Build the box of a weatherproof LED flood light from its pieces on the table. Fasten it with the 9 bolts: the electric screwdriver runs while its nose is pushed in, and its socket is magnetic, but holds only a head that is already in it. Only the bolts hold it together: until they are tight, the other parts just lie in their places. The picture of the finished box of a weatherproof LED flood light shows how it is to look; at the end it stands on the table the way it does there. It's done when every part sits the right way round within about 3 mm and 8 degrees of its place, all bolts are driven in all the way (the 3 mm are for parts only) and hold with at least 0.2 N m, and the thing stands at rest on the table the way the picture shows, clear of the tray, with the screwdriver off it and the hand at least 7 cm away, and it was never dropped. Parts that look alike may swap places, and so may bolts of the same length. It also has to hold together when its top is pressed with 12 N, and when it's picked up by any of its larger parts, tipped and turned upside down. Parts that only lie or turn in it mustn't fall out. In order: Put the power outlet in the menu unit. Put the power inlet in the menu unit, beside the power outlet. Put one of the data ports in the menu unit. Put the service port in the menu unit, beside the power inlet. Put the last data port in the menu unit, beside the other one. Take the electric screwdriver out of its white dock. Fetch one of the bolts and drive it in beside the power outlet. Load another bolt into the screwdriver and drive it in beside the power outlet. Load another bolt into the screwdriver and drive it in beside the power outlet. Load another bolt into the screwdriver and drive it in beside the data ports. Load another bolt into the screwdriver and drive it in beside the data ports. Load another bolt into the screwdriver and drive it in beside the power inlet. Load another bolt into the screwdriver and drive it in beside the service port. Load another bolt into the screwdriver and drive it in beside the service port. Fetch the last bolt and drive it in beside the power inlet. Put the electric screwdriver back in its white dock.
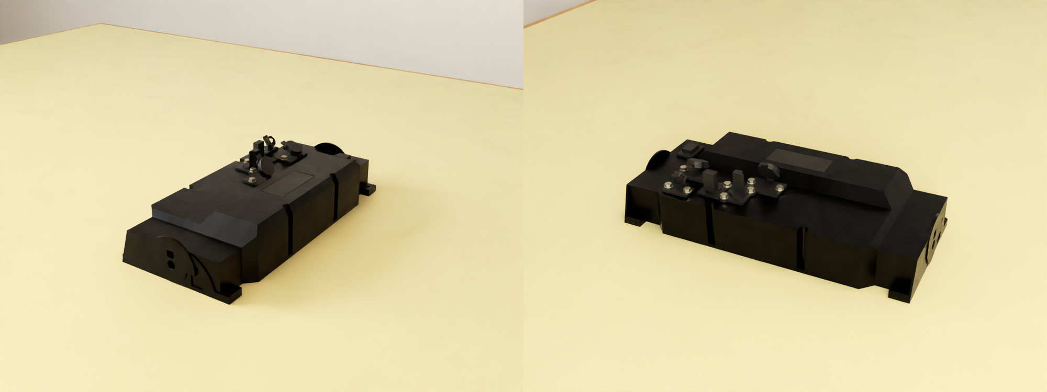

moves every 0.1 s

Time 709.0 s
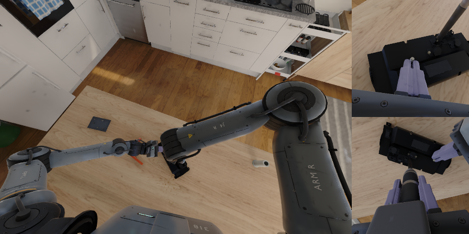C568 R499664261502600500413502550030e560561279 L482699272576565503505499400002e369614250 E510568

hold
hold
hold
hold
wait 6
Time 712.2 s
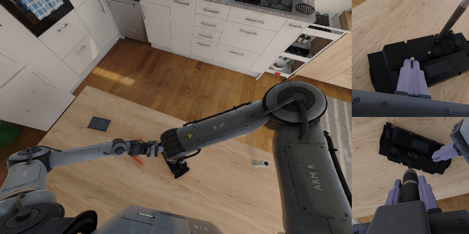C568 R499664261502600500413502550030e560561279 L482699272576565503505499400002e369614250 E510568

hold
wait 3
R501500500
R502505500
R503512499500500501500
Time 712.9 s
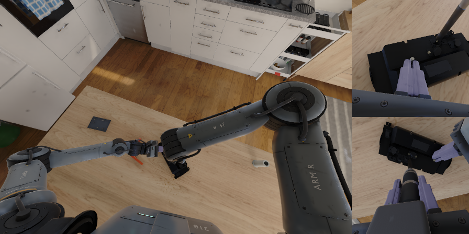C568 R499665261502600500413502550030e560562279 L482699272576565503505499400002e369614250 E510568

R503512498e504514500
R502506499
hold
hold
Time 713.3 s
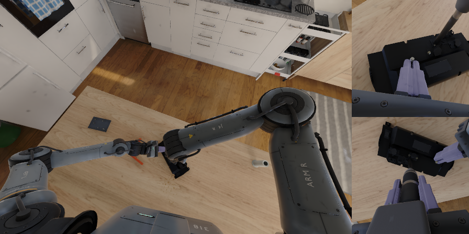C568 R500668261501600500413501549030e562565279 L482699272576565504506499400002e369613250 E510568

hold
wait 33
R501502500
R502504501500500501500
hold
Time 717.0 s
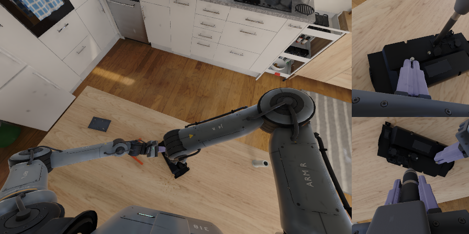C568 R500669261500600500413501549030e562566279 L482699272576565504506499400002e369613250 E510568

hold
hold
hold
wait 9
R500499500
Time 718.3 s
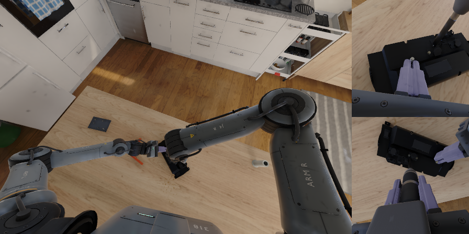C568 R501669261500600500413500549030e563566279 L482699272576565504506499400002e369613250 E510568

R500497500
R500495500
hold
hold
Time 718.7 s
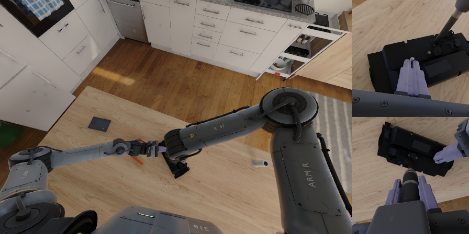C568 R500668261500600500413500549030e563565279 L482699272576565504506499400002e369613250 E510568

hold
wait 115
R501499500499500500500
hold
hold
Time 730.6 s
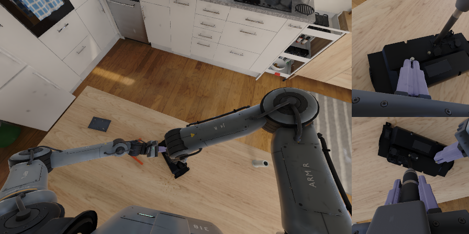C568 R501668261500600499413501549030e563565279 L482699272576565504506499400002e369613250 E510568

hold
hold
hold
hold
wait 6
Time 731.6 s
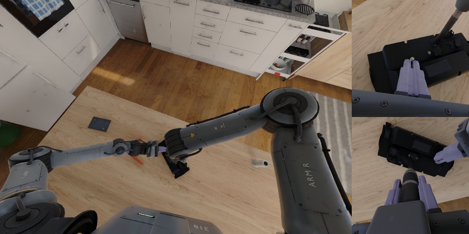C568 R500668261500600499413501549030e563565279 L482699272576565504506499400002e369613250 E510568

hold
hold
hold
hold
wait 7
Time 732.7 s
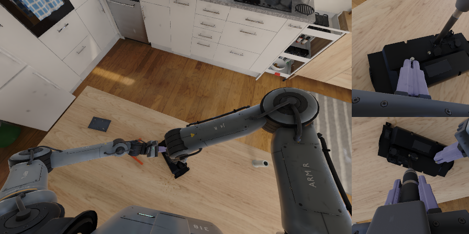C568 R500668261500600499413501549030e563565279 L482699272576565504506499400002e369613250 E510568

hold
hold
hold
hold
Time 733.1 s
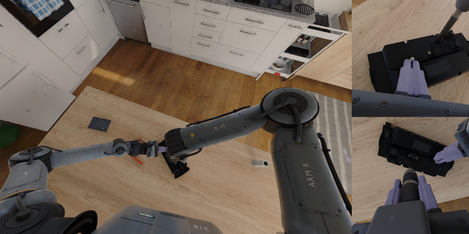C568 R500668261500600499413501549030e563565279 L482699272576565504506499400002e369613250 E510568

hold
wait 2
R500501500
R499503500500500499500
R499504500500500498500
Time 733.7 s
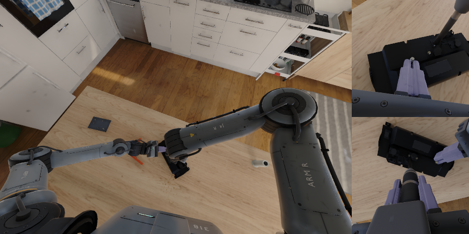C568 R500668261500600499413501549030e562566279 L482699272576565504506499400002e369613250 E510568

hold
R500500500
hold
hold
hold
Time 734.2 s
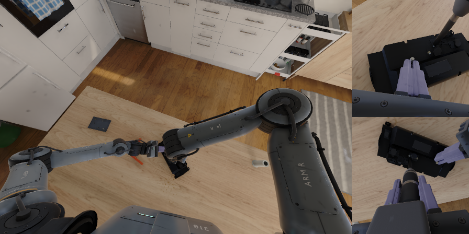C568 R500669261502600499413502549030e561566279 L482699272576565504506499400002e369613250 E510568

hold
hold
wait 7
R500500500
R500502500
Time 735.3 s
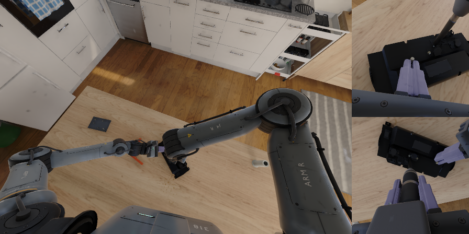C568 R500669261502600499413502549030e561566279 L482699272576565504506499400002e369613250 E510568

R500502500
hold
hold
hold
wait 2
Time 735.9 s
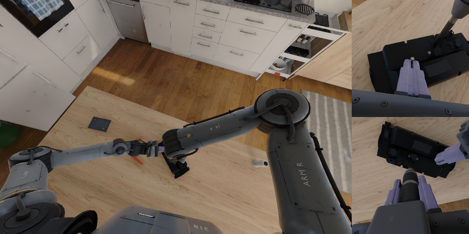C568 R500670261502600499413503549030e560567279 L482699272576565504506499400002e369613250 E510568

hold
hold
hold
hold
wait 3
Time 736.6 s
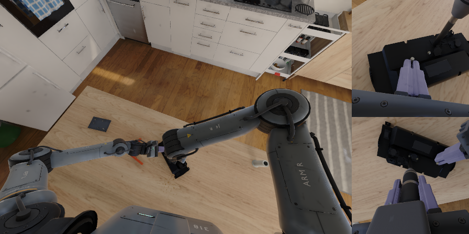C568 R500670261502600499413503549030e560567279 L482699272576565504506499400002e369613250 E510568

R500501500
R500502500
R500503500
R500504500
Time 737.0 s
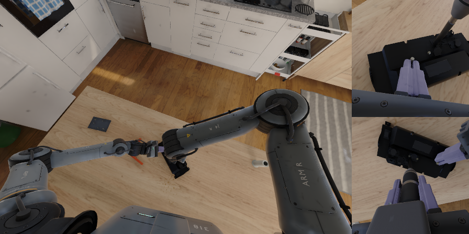C568 R500671261502600499413503549030e560567279 L482699272576565504506499400002e369613250 E510568

R500504500
R500503500501500501500
R501503500
R500504500
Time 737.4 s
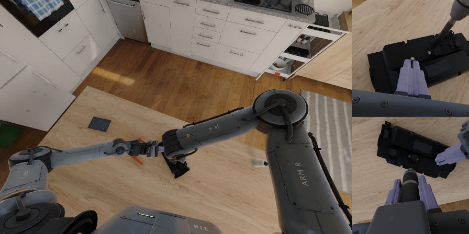C568 R500671261502600499413503549030e560567279 L482699272576565504506499400002e369613250 E510568

R500504500
hold
hold
hold
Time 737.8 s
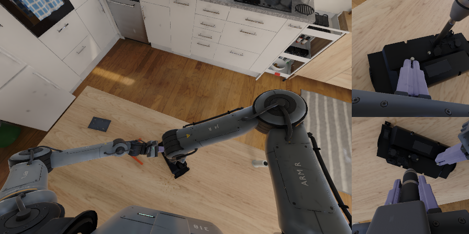C568 R500671261503600499413503549030e560568279 L482699272576565504506499400002e369613250 E510568

hold
hold
hold
R500504500e511525498
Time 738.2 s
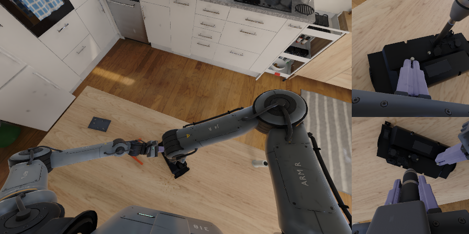C568 R500671261502600499413503549030e560568279 L482699272576565504506499400002e369613250 E510568

hold
hold
hold
R500504500
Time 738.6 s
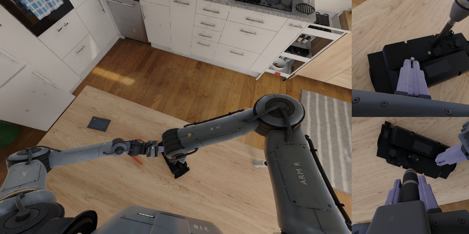C568 R499671261503600499413503549030e562573279 L482699272576565503505499400002e368613250 E510568

R500504500
R500504500
R500504500
R500505500
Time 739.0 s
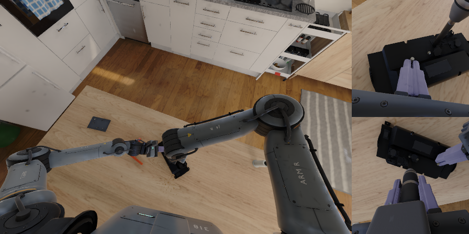C568 R499672261503600499413503549030e562573279 L482699272576565503505499400002e368613250 E510568

hold
hold
hold
hold
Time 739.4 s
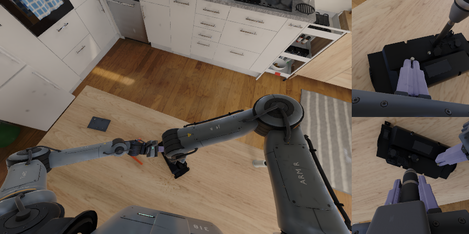C568 R499672261503600499413503549030e562573279 L482699272576565503505499400002e368613250 E510568

hold
R500505500
hold
hold
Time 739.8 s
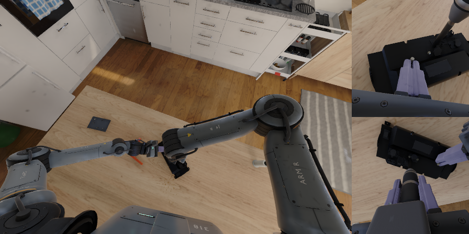C568 R499672261503600499413503549030e562574279 L482699272576565503505499400002e368613250 E510568

hold
hold
hold
hold
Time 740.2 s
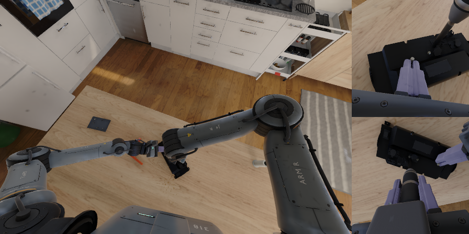C568 R499672261503600499413503549030e562574279 L482699272576565503505499400002e368613250 E510568

hold
R500505500
hold
hold
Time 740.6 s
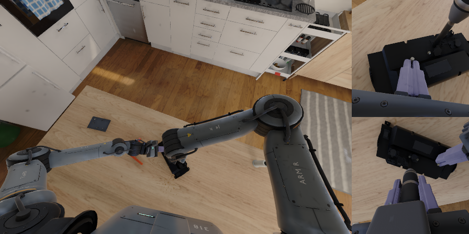C568 R499672261503600499413503549030e562574279 L482699272576565503505499400002e368613250 E510568

hold
hold
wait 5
R500503500e500498500
R500501500e498493501
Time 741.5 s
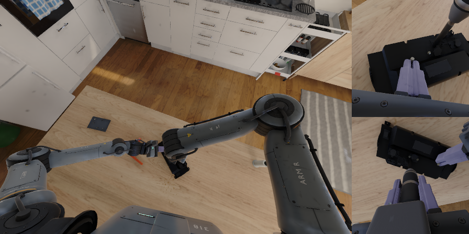C568 R499672261503600499413503549030e562573279 L482699272576565503505499400002e368613250 E510568

R500498500e498490501 Le502500500
R499493500e498488500
R499486501
R500481500
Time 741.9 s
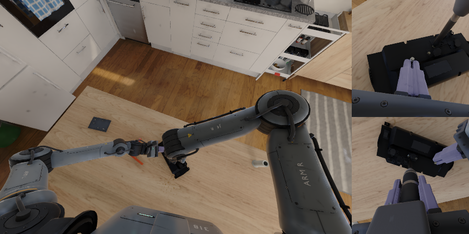C568 R499669261502600499413502549030e561568279 L482699272576565504506499400002e370613250 E510568

R501482500
R500487500
R500493500
hold
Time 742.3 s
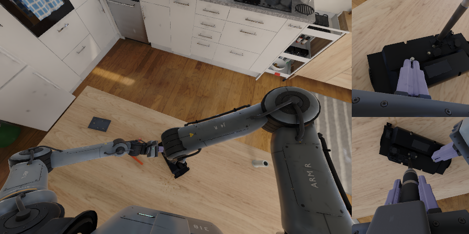C568 R500663261502600499413502549030e562564279 L482699272576565504506499400002e370613250 E510568

hold
hold
hold
hold
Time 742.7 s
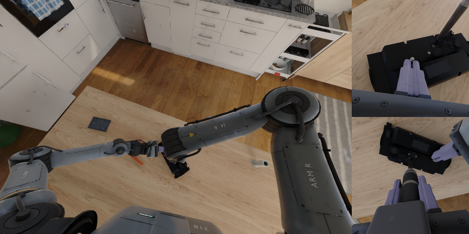C568 R500663261502600499413502549030e562564279 L482699272576565504506499400002e370613250 E510568

hold
hold
hold
hold
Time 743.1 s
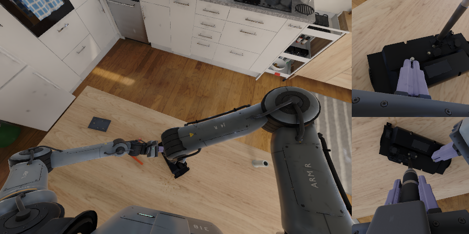C568 R500663261502600499413502549030e562564279 L482699272576565504506499400002e370613250 E510568

hold
hold
hold
hold
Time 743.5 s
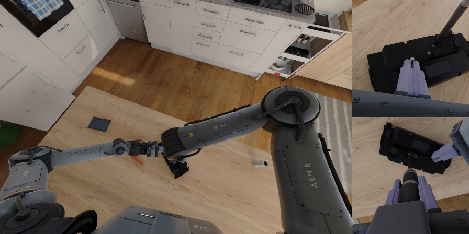C568 R500663261502600499413502549030e562564279 L482699272576565504506499400002e370613250 E510568

hold
hold
hold
hold
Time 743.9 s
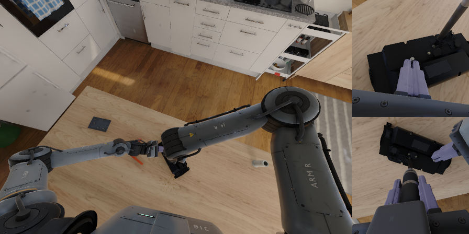C568 R500663261502600499413502549030e562564279 L482699272576565504506499400002e370613250 E510568

hold
hold
hold
hold
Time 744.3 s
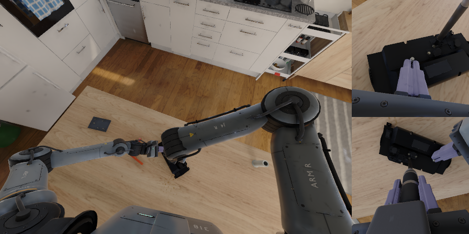C568 R500663261502600499413502549030e562564279 L482699272576565504506499400002e370613250 E510568

hold
hold
hold
hold
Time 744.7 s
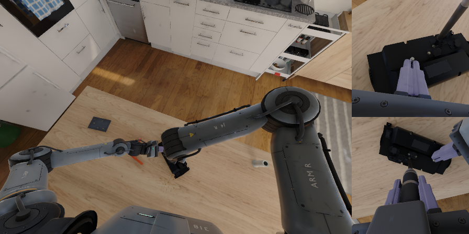C568 R500663261502600499413502549030e562564279 L482699272576565504506499400002e370613250 E510568

hold
hold
hold
hold
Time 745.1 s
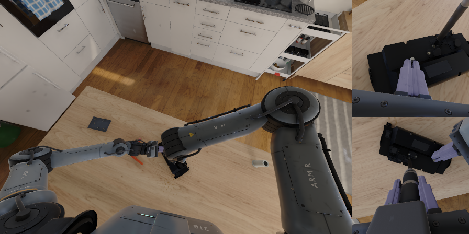C568 R500663261502600499413502549030e562564279 L482699272576565504506499400002e370613250 E510568

hold
hold
hold
hold
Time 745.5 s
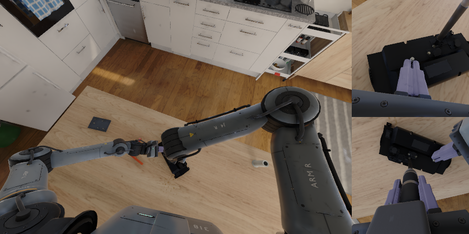C568 R500663261502600499413502549030e562564279 L482699272576565504506499400002e370613250 E510568

hold
hold
hold
hold
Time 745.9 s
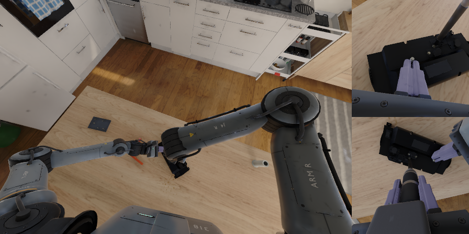C568 R500663261502600499413502549030e562564279 L482699272576565504506499400002e370613250 E510568

hold
hold
hold
hold
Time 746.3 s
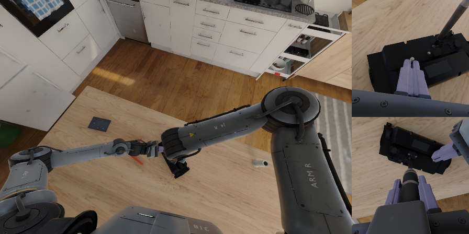C568 R500663261502600499413502549030e562564279 L482699272576565504506499400002e370613250 E510568

hold
hold
hold
hold
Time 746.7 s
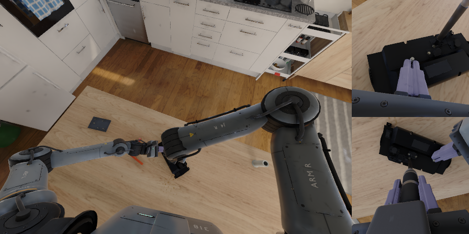C568 R500663261502600499413502549030e562564279 L482699272576565504506499400002e370613250 E510568

hold
hold
hold
hold
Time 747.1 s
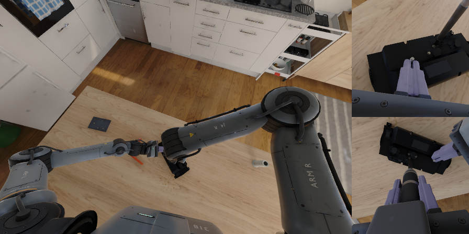C568 R500663261502600499413502549030e562564279 L482699272576565504506499400002e370613250 E510568

hold
hold
hold
hold
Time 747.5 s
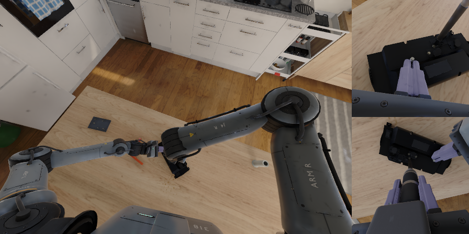C568 R500663261502600499413502549030e562564279 L482699272576565504506499400002e370613250 E510568

hold
hold
hold
hold
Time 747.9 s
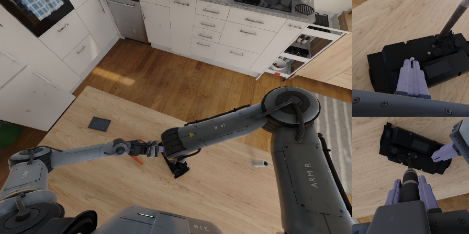C568 R500663261502600499413502549030e562564279 L482699272576565504506499400002e370613250 E510568

hold
hold
hold
hold
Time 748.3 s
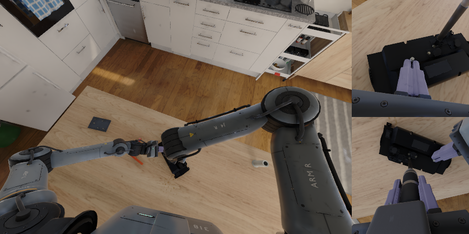C568 R500663261502600499413502549030e562564279 L482699272576565504506499400002e370613250 E510568

hold
hold
hold
hold
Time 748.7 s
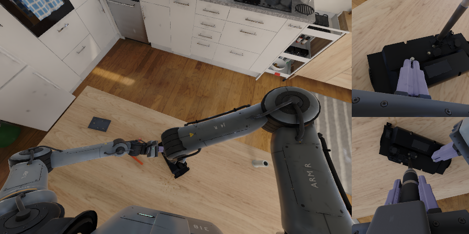C568 R500663261502600499413502549030e562564279 L482699272576565504506499400002e370613250 E510568

hold
hold
hold
hold
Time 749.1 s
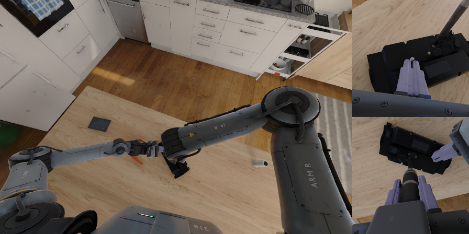C568 R500663261502600499413502549030e562564279 L482699272576565504506499400002e370613250 E510568

hold
hold
hold
hold
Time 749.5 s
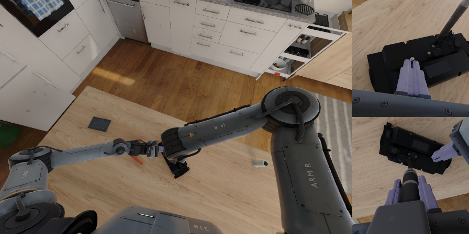C568 R500663261502600499413502549030e562564279 L482699272576565504506499400002e370613250 E510568

hold
hold
hold
hold
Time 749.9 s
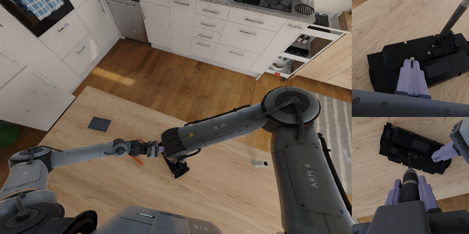C568 R500663261502600499413502549030e562564279 L482699272576565504506499400002e370613250 E510568

hold
hold
hold
hold
